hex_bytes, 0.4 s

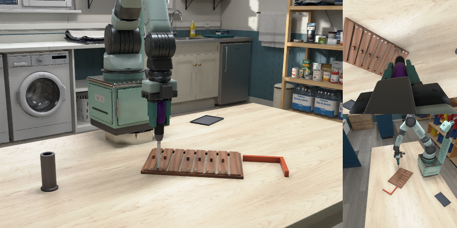R -33 316 1203, -1 100 0, -83 0 -55, 35. Camera 1243, 0 24 97, 100 -1 0

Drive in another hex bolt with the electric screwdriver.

805805823800800800FFF
